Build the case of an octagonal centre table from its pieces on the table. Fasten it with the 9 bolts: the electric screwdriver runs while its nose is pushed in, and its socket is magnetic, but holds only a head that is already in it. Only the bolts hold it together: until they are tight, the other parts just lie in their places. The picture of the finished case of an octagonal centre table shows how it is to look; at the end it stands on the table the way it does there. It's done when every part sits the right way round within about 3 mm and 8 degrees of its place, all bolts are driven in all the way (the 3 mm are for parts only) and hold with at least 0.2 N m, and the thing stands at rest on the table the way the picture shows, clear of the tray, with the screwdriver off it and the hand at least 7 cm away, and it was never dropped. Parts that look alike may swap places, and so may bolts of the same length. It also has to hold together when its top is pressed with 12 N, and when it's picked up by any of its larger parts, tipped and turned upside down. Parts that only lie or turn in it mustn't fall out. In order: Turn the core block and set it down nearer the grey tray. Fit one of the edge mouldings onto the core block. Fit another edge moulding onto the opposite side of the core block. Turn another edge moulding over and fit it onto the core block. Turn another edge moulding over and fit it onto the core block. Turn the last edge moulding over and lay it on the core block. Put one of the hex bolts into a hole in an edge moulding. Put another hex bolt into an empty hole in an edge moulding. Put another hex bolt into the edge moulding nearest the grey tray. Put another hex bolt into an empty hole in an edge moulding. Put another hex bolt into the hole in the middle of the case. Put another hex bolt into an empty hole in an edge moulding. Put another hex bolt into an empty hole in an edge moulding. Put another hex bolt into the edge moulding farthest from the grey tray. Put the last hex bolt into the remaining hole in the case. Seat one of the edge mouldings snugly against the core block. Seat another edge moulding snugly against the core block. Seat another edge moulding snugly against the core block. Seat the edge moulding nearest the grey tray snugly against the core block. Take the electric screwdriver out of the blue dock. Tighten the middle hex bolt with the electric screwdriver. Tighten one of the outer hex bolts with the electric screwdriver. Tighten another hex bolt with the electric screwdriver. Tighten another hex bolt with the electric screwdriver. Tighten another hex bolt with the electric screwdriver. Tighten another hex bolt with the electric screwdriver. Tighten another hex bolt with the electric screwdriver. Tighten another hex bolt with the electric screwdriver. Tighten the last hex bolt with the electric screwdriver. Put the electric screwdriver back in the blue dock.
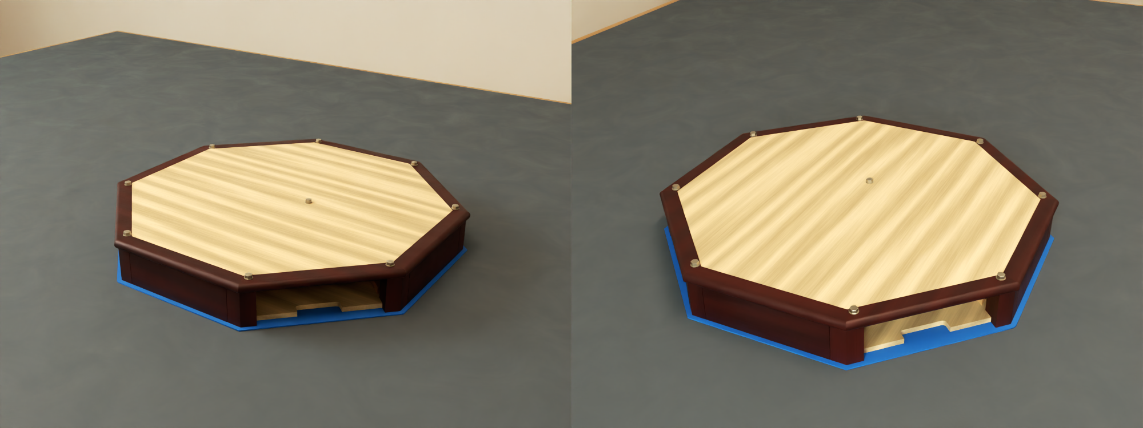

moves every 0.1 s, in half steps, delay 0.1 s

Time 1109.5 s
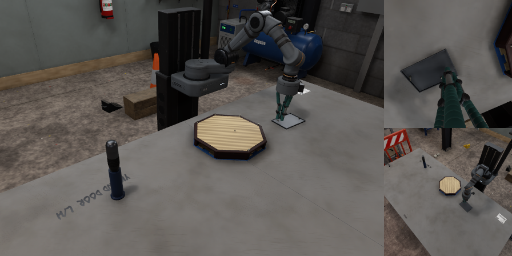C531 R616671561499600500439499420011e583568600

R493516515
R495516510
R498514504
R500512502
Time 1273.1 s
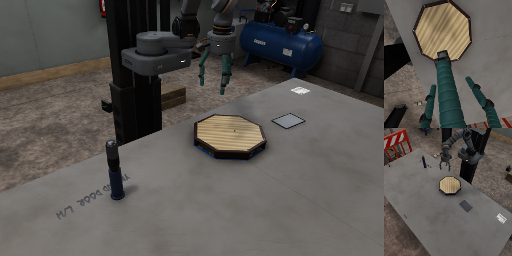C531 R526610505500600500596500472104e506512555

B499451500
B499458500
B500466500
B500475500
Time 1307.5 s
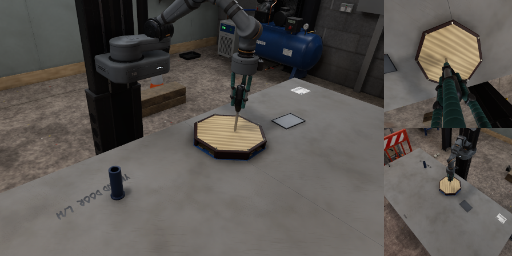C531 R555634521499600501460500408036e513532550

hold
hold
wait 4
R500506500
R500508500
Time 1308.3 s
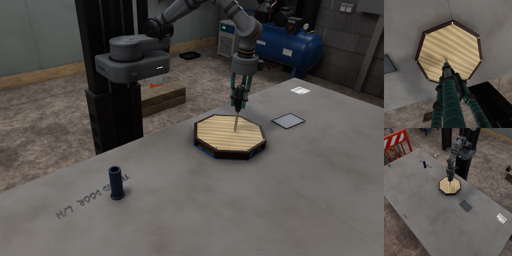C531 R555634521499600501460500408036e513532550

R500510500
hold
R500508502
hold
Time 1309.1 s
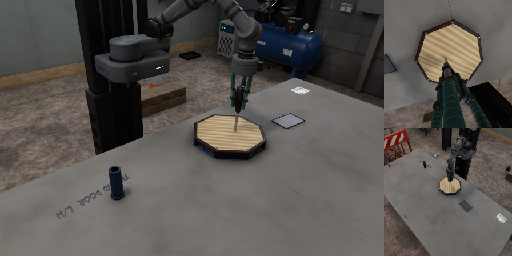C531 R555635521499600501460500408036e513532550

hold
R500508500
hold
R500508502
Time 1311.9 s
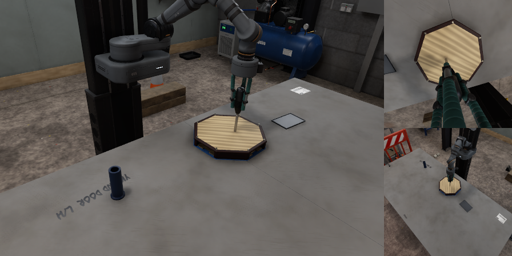C531 R555636521499600501460500408036e514533549

R500510502
hold
R500508502
hold
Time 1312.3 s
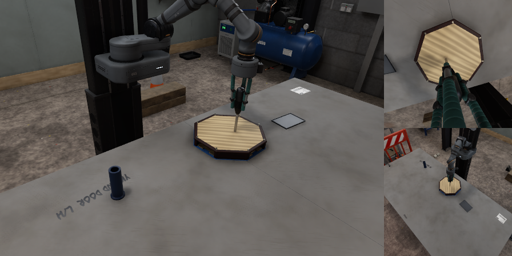C531 R555636521499600501460500408036e514533549

hold
hold
R500510502500502502500
R500510500
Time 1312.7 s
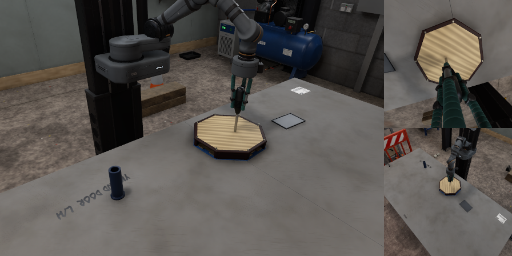C531 R555636521498600502461501408036e514533549

hold
R498508500e515438437
hold
R494506498
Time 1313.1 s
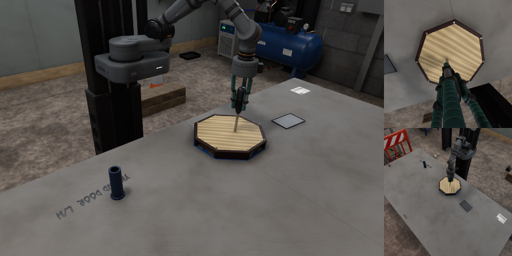C531 R556637521500600500460500408036e515531548

hold
hold
hold
hold
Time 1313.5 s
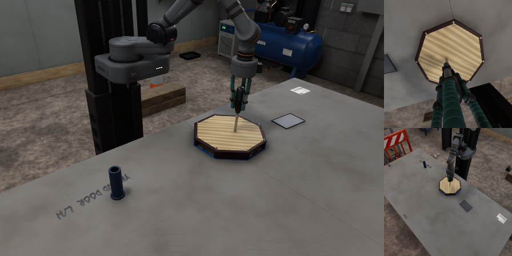C531 R555636521500600501460501408036e515525541

R498508500
R496508500
hold
hold
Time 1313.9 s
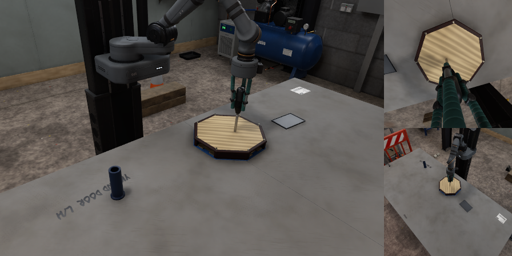C531 R555637521500600501460501408036e516525541

R498508500
R498510500
hold
hold
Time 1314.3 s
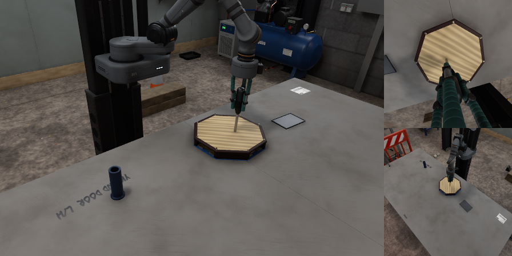C531 R555637521499600501460501409036e516525541

hold
hold
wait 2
Re503498488
hold
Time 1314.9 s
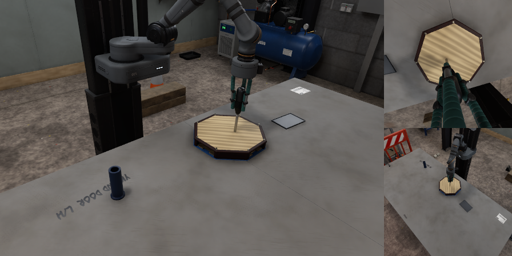C531 R555637521499600501460501409036e516525541

hold
hold
hold
hold
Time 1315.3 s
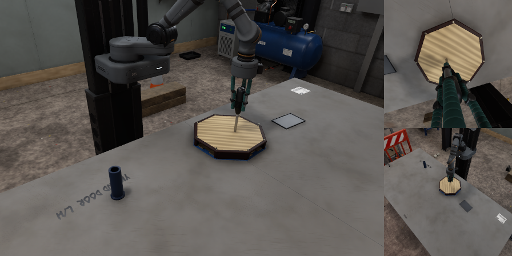C531 R555637521499600501460501409036e516525540

hold
hold
hold
hold
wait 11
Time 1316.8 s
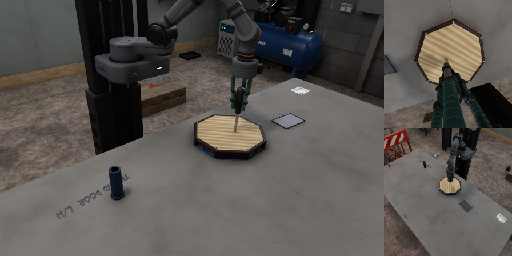C531 R555637521499600501460501409036e516525540

hold
hold
hold
hold
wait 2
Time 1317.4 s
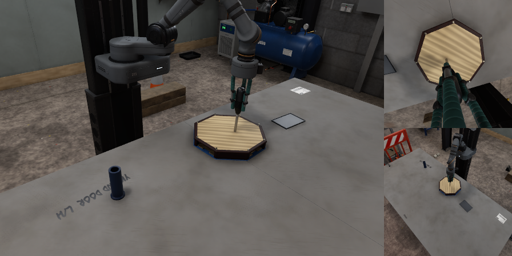C531 R555637521499600501460501409036e516525540

hold
hold
hold
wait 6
R498502500
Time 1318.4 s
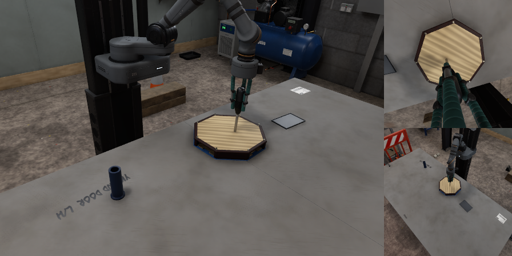C531 R555637521499600501460501409036e516525540

R498496500
R498490500
R498482500
R494464502
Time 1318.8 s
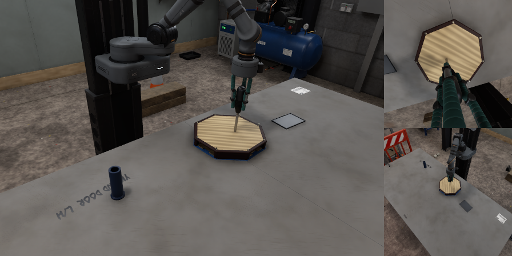C531 R555636521499600501460501409036e515524540

R488450505
R469458512
R447476520
R428488527
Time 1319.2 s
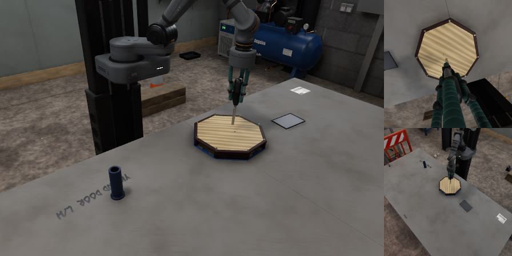C531 R550628523499600501460501409036e510519543

R416494532
R410498533
R410498535
R412498534
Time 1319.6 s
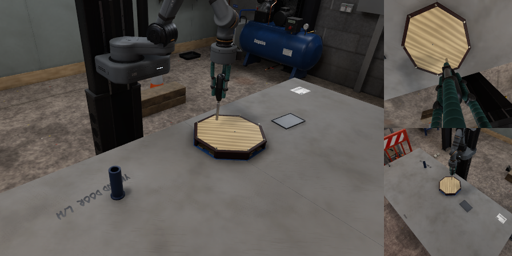C531 R532627530500600501460501409036e498512549

R416498532
R434500525
R455502517e482496521
R479504510
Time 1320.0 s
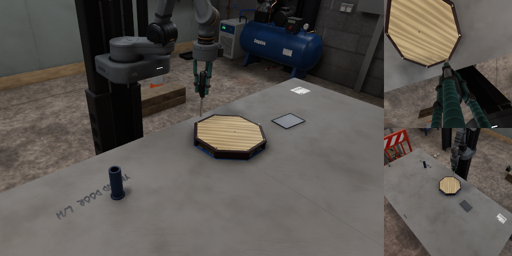C531 R516627536500600501460501409036e486507555

hold
hold
R500498498
hold
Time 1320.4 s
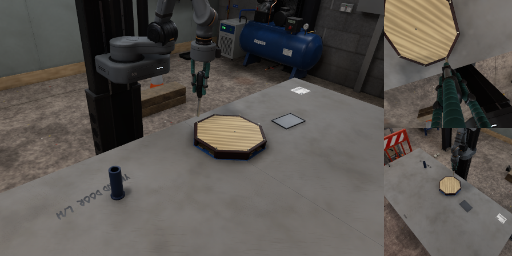C531 R514627537499600501460501409036e485507557

hold
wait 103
R498500500
R498508502
R496518504502500498500e512506499
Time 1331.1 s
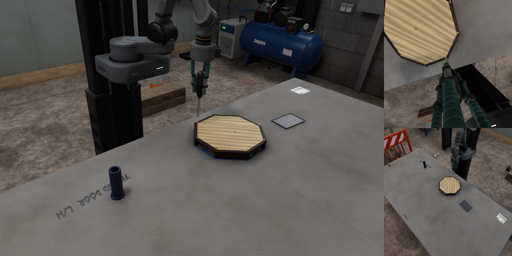C531 R514627537499600501460501409036e485507557

R496520504
R496514502
R498510500
R500508500
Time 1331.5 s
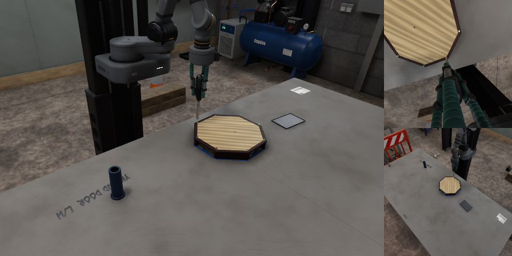C531 R513632537500600502460502409036e488508556

hold
hold
hold
hold
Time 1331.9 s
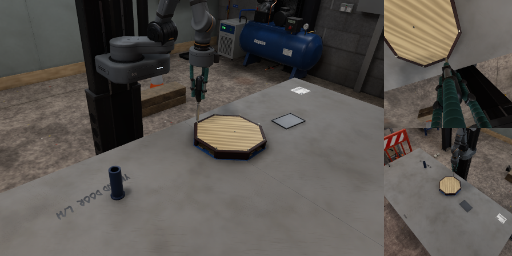C531 R514633538500600502460502409036e489509555

hold
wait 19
Re499502508
hold
R502498500
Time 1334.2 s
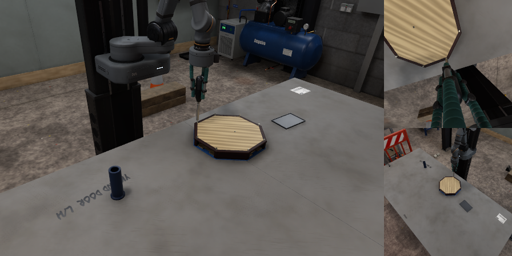C531 R514633537500600503460502408036e489509556

hold
hold
hold
hold
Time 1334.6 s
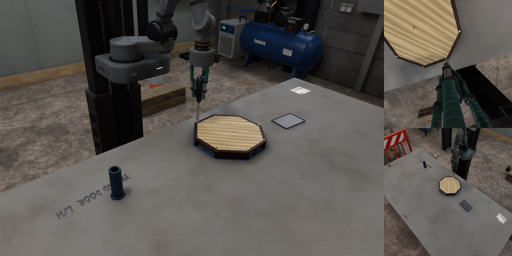C531 R514633537500600502460502408036e489509556

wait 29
R498500500
R498504500e498508504
R500508500
R500510500e498512502
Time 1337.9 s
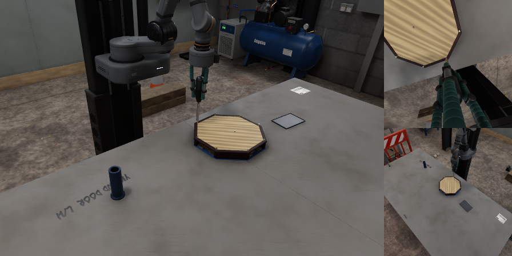C531 R514634537500600502460502409036e489510556

R500506500
R500504500
hold
hold
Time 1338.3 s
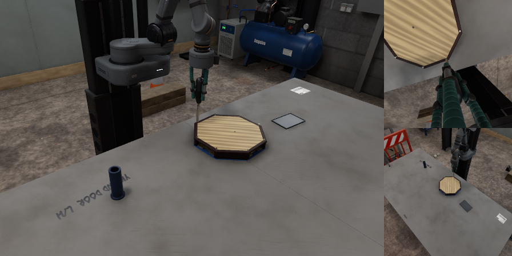C531 R514635537500600502460502409036e489511556

hold
hold
hold
hold
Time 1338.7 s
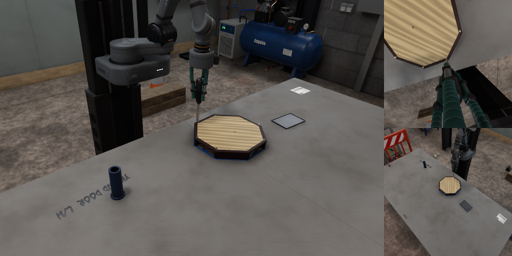C531 R514635537500600502460502409036e489511556

hold
R500504500
hold
R500506500
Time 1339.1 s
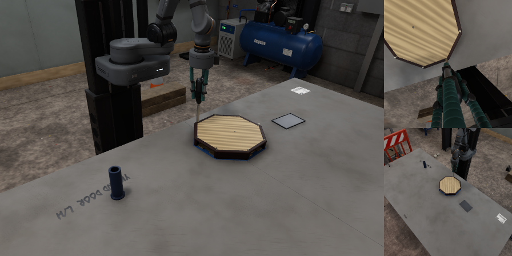C531 R514635537500600502460502408036e489511556

hold
hold
R498504500
R498506500
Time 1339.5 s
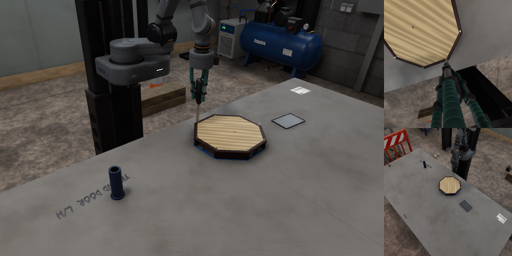C531 R514635537500600502460502409036e490512556

R500506500500500500500
hold
hold
R500506500
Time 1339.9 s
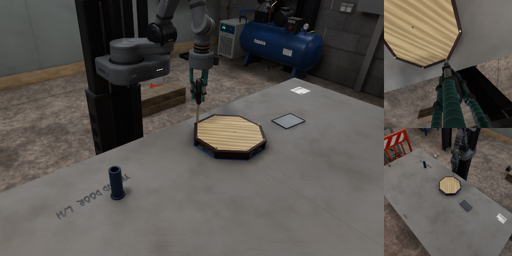C531 R514636537500600502460502409036e490512556

hold
hold
hold
R500506502
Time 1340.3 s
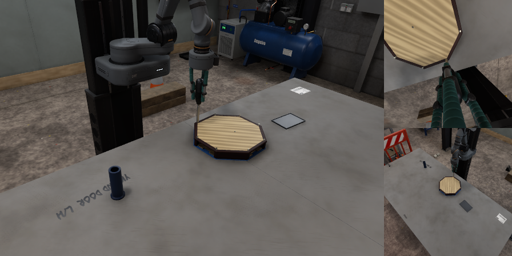C531 R514636537500600502460502408036e490512555

hold
hold
R498506500
hold
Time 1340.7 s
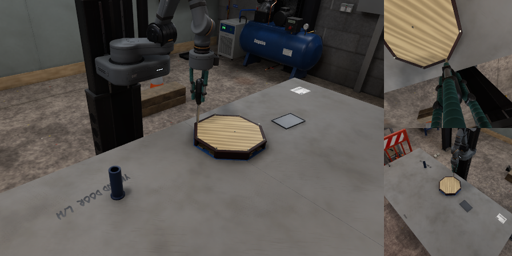C531 R514636537500600502460502408036e490512556

hold
R500506500
R502506500
hold
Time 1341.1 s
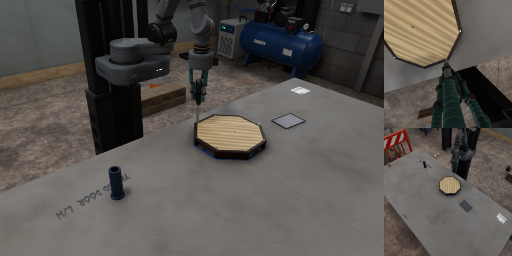C531 R514636537500600502460502408036e490512555

hold
R500506502
hold
R498506500
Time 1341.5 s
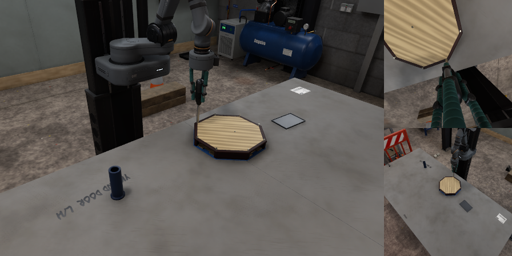C531 R514636537500600502460502409036e491512555

hold
hold
hold
R500506500
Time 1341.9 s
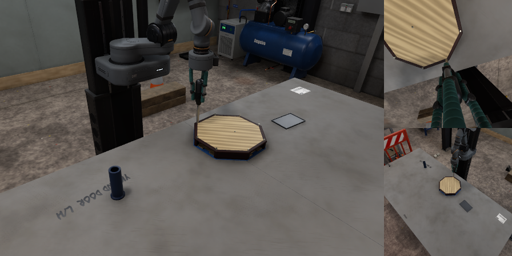C531 R513637537501600502460502408036e490512555

hold
R500506500
hold
hold
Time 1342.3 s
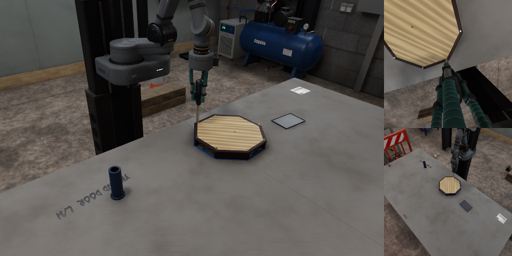C531 R514637537500600502460502408036e491512555

R500506500
hold
hold
R500506500
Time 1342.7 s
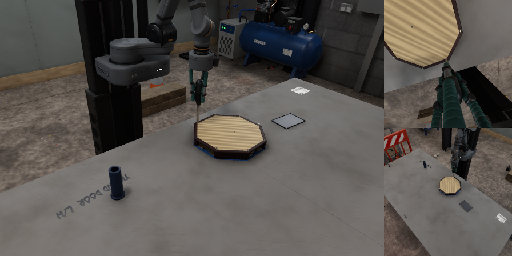C531 R514637537500600502460502408036e491512555

hold
hold
hold
hold
